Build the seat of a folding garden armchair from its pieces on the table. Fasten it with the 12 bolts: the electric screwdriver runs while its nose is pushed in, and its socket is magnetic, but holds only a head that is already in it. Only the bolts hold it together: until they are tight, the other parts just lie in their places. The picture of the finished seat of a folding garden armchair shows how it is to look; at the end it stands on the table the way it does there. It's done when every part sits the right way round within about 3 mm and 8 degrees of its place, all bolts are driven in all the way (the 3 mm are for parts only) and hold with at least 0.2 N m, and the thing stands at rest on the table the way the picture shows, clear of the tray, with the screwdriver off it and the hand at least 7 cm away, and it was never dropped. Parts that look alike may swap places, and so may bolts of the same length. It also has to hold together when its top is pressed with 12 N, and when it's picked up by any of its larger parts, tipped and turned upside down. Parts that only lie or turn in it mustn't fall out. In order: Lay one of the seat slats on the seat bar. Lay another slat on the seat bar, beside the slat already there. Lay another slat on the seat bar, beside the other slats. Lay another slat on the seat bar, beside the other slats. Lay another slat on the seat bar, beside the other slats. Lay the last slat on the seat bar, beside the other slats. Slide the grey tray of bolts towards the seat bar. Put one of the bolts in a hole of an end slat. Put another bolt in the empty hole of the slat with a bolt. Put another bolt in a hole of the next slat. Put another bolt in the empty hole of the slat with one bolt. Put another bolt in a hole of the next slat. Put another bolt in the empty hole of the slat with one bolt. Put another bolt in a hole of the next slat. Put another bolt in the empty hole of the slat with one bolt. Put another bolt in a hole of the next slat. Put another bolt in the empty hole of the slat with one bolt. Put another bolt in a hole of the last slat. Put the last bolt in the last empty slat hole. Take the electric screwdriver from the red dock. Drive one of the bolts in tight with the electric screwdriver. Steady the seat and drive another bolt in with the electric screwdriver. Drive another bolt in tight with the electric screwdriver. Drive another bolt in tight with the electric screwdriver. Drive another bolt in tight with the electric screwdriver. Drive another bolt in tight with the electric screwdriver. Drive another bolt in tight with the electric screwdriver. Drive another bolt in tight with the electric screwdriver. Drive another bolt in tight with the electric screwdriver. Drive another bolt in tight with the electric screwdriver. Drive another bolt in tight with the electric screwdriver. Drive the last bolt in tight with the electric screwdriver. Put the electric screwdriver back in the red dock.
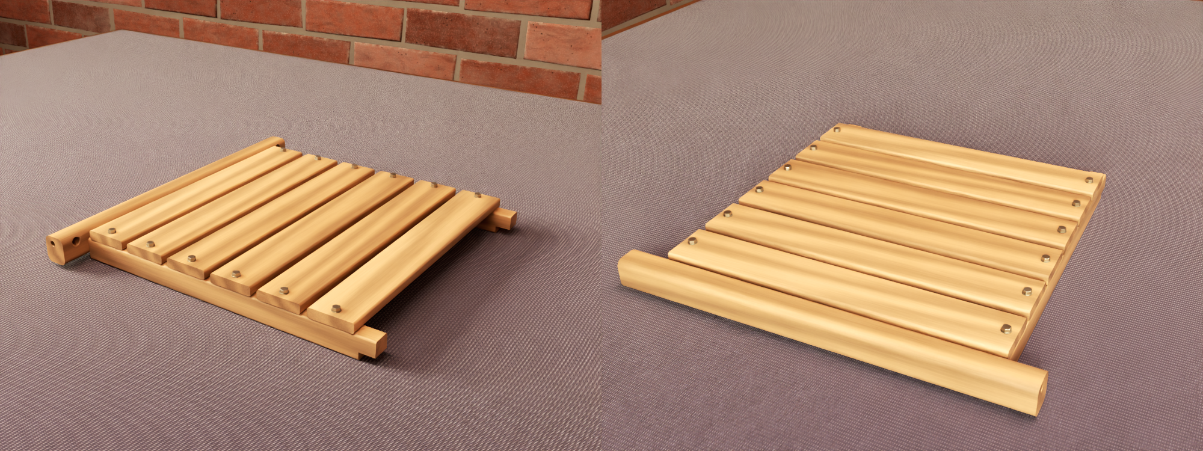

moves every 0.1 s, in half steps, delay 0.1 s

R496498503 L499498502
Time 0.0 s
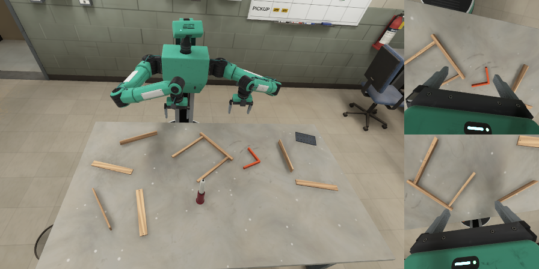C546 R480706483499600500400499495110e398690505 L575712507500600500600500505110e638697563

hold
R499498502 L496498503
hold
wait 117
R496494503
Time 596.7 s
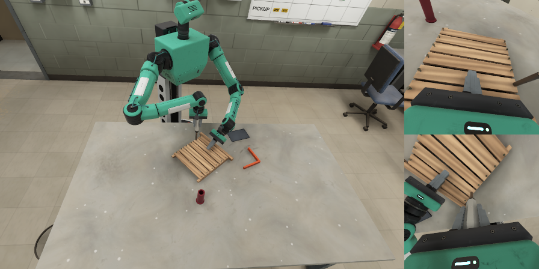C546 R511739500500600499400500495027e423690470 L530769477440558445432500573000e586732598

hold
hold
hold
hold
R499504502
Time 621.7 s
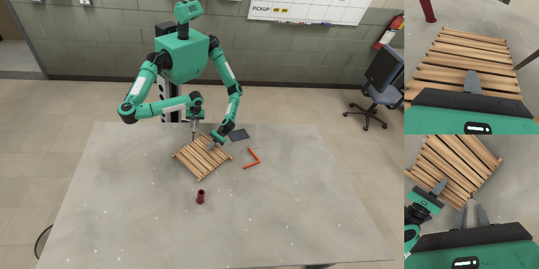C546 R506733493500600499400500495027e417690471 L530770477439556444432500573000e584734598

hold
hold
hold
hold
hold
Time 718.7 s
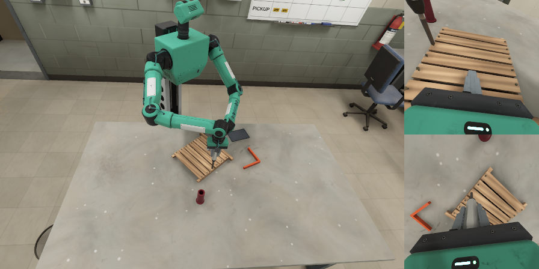C546 R537738441499600499400499495027e449689469 L530770477439556444432500573000e584734598

hold
R501506503
hold
R499506502
hold
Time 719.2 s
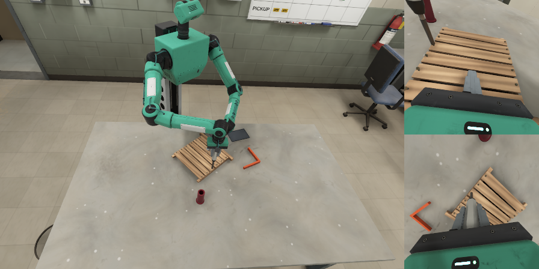C546 R537738441499600499400499495027e449689469 L530770477439556444432500573000e584734598

hold
hold
R500506500
hold
R501506503
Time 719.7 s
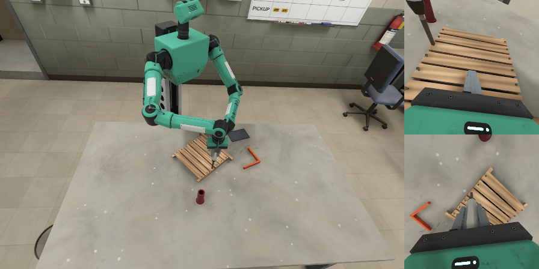C546 R537738441499600499400499495027e449689469 L530770477439556444432500573000e584734598

R501506503
hold
hold
R499506502
hold
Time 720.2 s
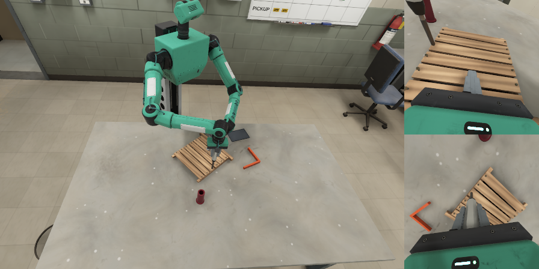C546 R537738441499600499400499495027e449689469 L530770477439556444432500573000e584734598

hold
hold
hold
hold
hold
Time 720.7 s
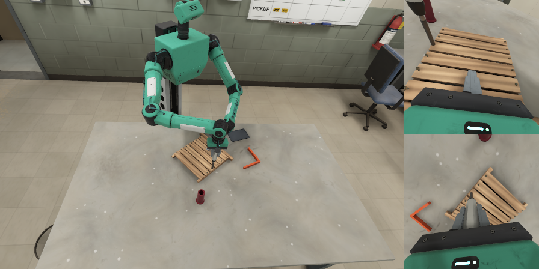C546 R537738441499600499400499495027e449689469 L530770477439556444432500573000e584734598

R500506500
hold
hold
R499506502
hold
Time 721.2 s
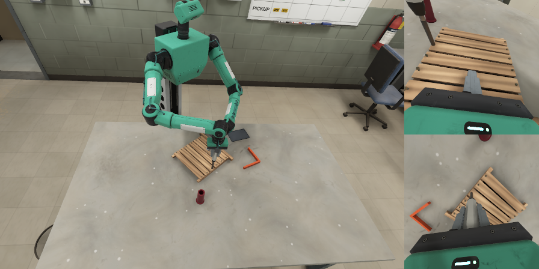C546 R537739441499600499400499495027e449689469 L530770477439556444432500573000e584734598

hold
hold
R501506503
hold
hold
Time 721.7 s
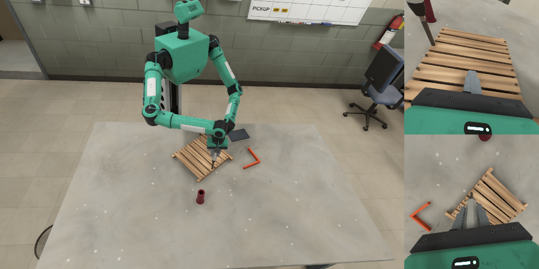C546 R537739441499600499400499495027e449690469 L530770477439556444432500573000e584734598

R500506500
hold
hold
hold
Re500478496
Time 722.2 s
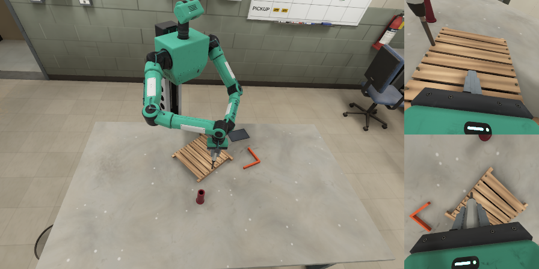C546 R537739441499600499400499495027e449690469 L530770477439556444432500573000e584734598

hold
R499506502
R501510503
hold
R499510502
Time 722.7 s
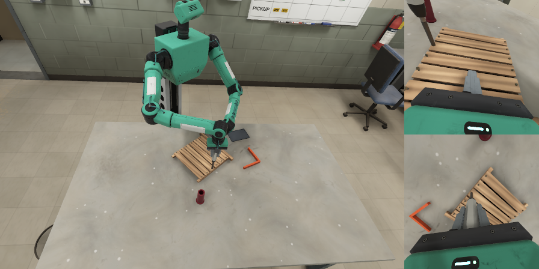C546 R537739441499600499400499495027e448687468 L530770477439556444432500573000e584734598

hold
hold
hold
R502510501
hold
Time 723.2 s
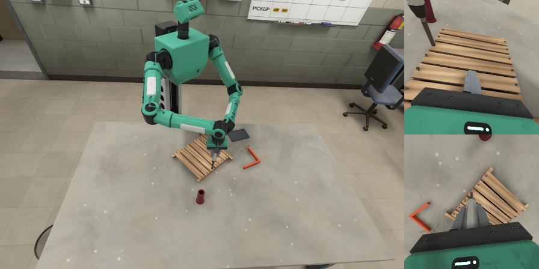C546 R537740441499600499400499495027e448687468 L530770477439556444432500573000e584734598

R501510503
hold
hold
R499510502
hold
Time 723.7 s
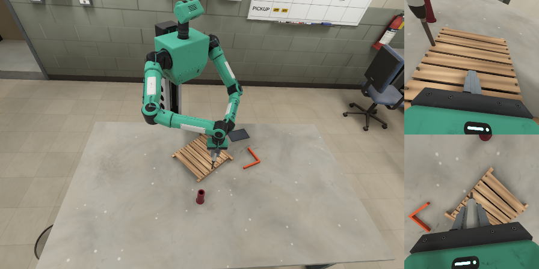C546 R537740441499600499400499495027e448687468 L530770477439556444432500573000e584734598

hold
hold
hold
hold
hold
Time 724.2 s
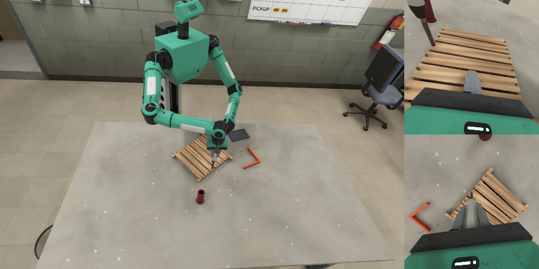C546 R537740441499600499400499495027e448687468 L530770477439556444432500573000e584734598

R501512503
hold
hold
R499510502
hold
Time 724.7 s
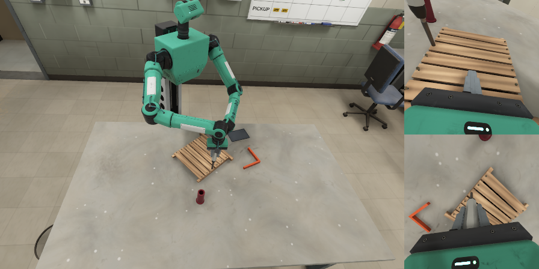C546 R537740441499600499400499495027e448687468 L530770477439556444432500573000e584734598

hold
hold
hold
hold
hold
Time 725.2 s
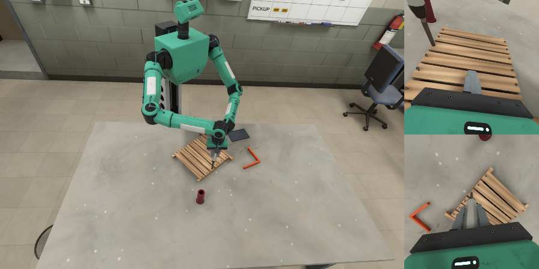C546 R537740441499600499400499495027e448687468 L530770477439556444432500573000e584734598

hold
hold
hold
hold
hold
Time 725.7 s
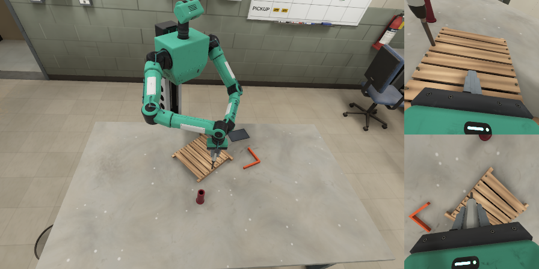C546 R537740441499600499400499495027e448687468 L530770477439556444432500573000e584734598

R499508502
R499502502
R499494502
R501488503
R503480504
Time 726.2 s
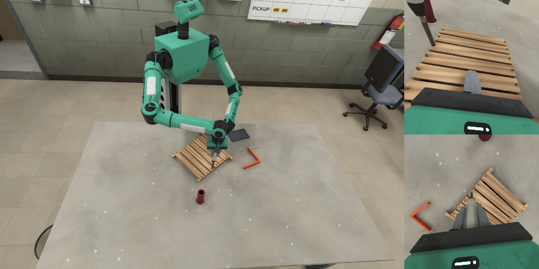C546 R537739441499600499400499495027e448686468 L530770477439556444432500573000e584734598

R507470508
R518470518
R528480525502500501500
R528490525
R520496519
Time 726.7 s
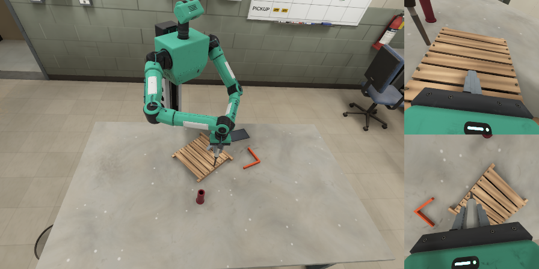C546 R541734445499600500400499495027e452684468 L530770477439556444432500573000e584734599

R508498511
R502496505
hold
hold
hold
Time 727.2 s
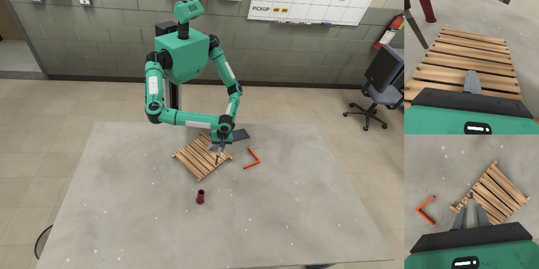C546 R543734446499600500400499495027e453685469 L530770477439556444432500573000e584734599

hold
hold
hold
hold
hold
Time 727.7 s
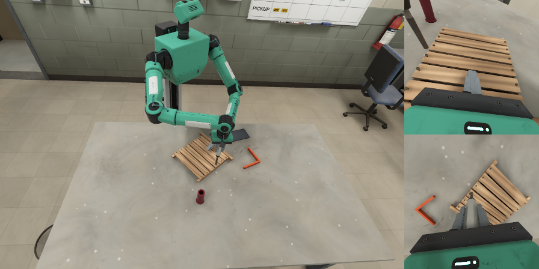C546 R543734446499600500400499495027e453685469 L530770477439556444432500573000e584734599

hold
hold
hold
hold
hold
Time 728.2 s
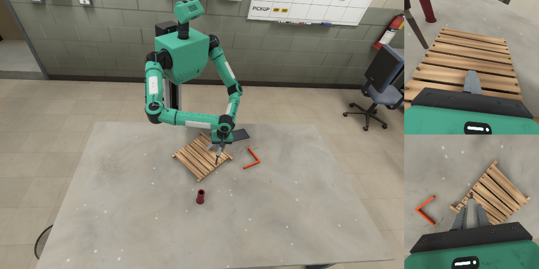C546 R543734446499600500400499495027e453685469 L530770477439556444432500573000e584734599

R501498503
R504500505
R507502508
R510504512498500499500
R510504512
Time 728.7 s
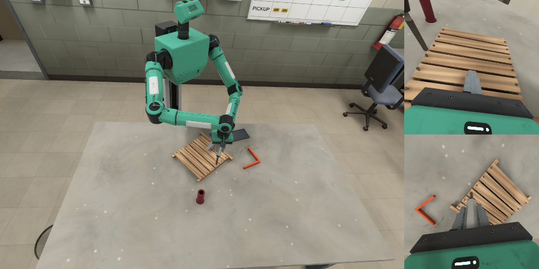C546 R544735448499600500400499495027e454685469 L530770477439556444432500573000e584734599

R507504508
hold
hold
hold
hold
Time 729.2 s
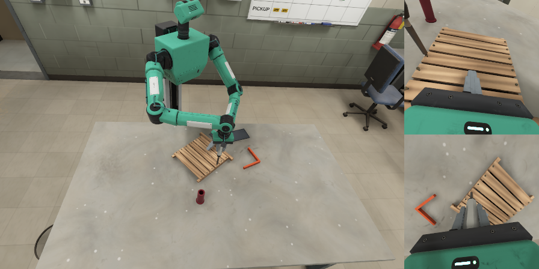C546 R545736448499600499400499495027e454686469 L530770477439556444432500573000e584734599

hold
R502498501
R502500501
R501502503
R499504502
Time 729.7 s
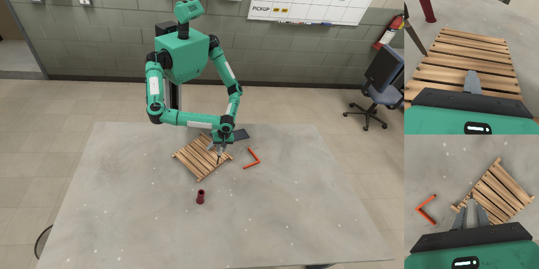C546 R545736448499600499400499495027e454686469 L530770477439556444432500573000e584734599

R499504502
R499504502
R501506503
hold
R500506500
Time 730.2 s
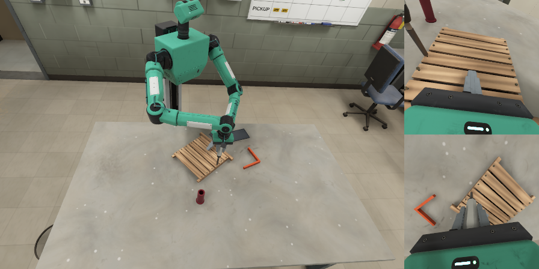C546 R545737449499600499400499495027e455686469 L530770477439556444432500573000e584734599

R500506500
hold
R500506500
hold
hold
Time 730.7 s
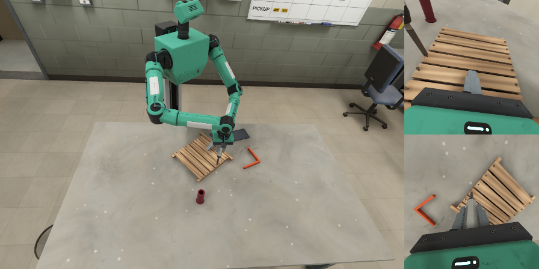C546 R545737448499600500400499495027e455686469 L530770477439556444432500573000e584734598

R499506502
hold
R499506502
R500506500
hold
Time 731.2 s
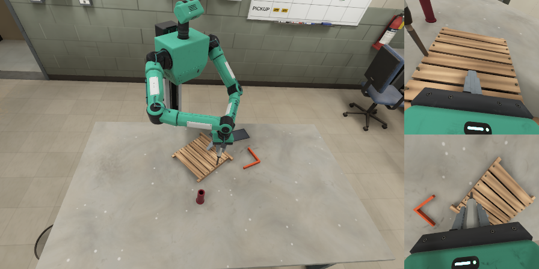C546 R545738448499600500400499495027e455686469 L530770477439556444432500573000e584734598

hold
R501506503
hold
hold
R500506500
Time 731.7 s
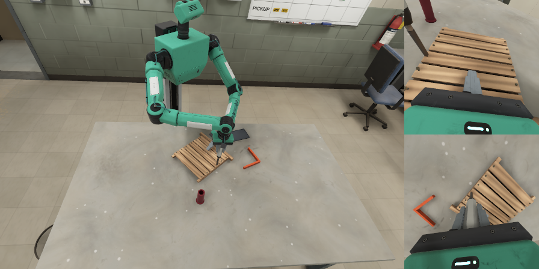C546 R545738448499600499400499495027e455686469 L530770477439556444432500573000e584734598

R500508500
hold
hold
hold
hold
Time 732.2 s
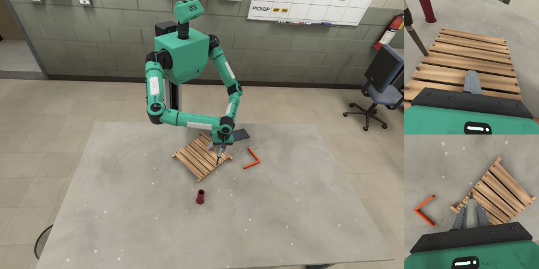C546 R545738448499600500400499495027e455687469 L530770477439556444432500573000e584734598

hold
hold
hold
hold
R499508502
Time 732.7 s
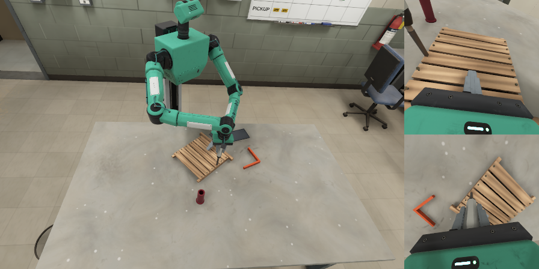C546 R545738448499600500400499495027e455687469 L530770477439556444432500573000e584734598

hold
hold
hold
hold
hold
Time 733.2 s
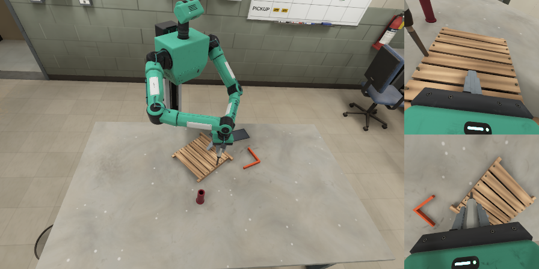C546 R545738448499600500400499495027e455687469 L530770477439556444432500573000e584734598

hold
hold
hold
hold
Re501490498
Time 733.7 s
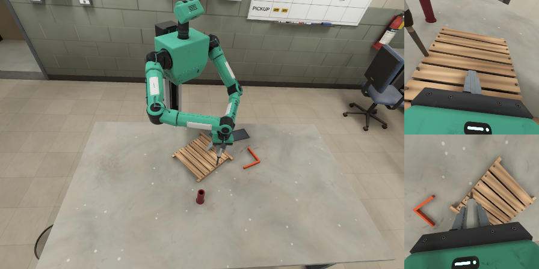C546 R545738448499600500400499495027e455687469 L530770477439556444432500573000e584734598

hold
R502506501
hold
hold
R499508502
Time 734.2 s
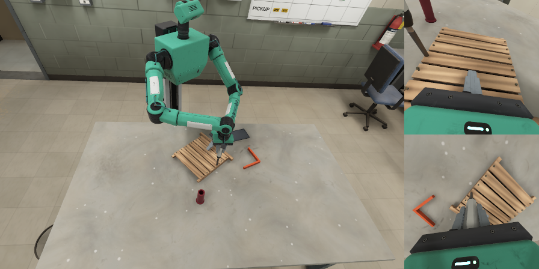C546 R545739448499600500400499495027e455685469 L530770477439556444432500573000e584734598

hold
hold
hold
hold
hold
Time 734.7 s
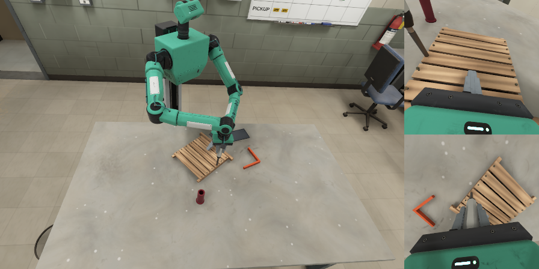C546 R545739448499600500400499495027e454685469 L530770477439556444432500573000e584734598

hold
hold
hold
hold
hold
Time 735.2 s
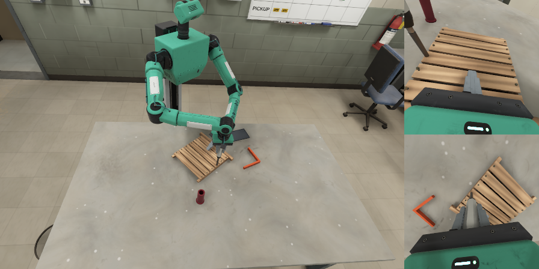C546 R545739448499600500400499495027e454685469 L530770477439556444432500573000e584734598

hold
R499508502
R500510500
R500510500
R501510503
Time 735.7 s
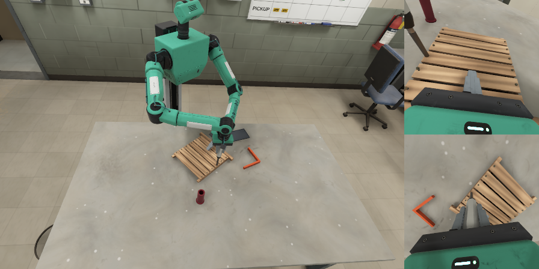C546 R545739448499600500400499495027e455685469 L530770477439556444432500573000e584734598

R501510503
hold
R500510500
R500512500
hold
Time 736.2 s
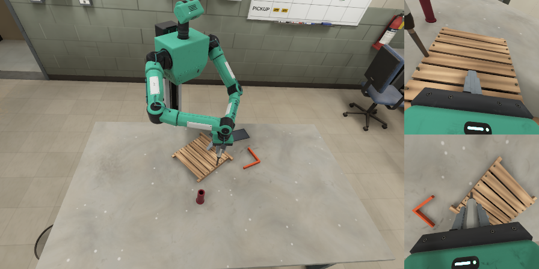C546 R545740448499600500400499495027e455686469 L530770477439556444432500573000e584734598

hold
hold
R499510502
R499512502
hold
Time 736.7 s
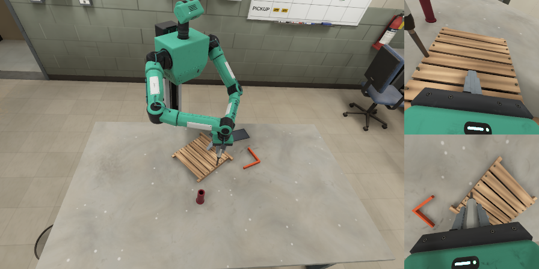C546 R545740448499600500400499495027e455686469 L530770477439556444432500573000e584734598

hold
hold
hold
hold
hold
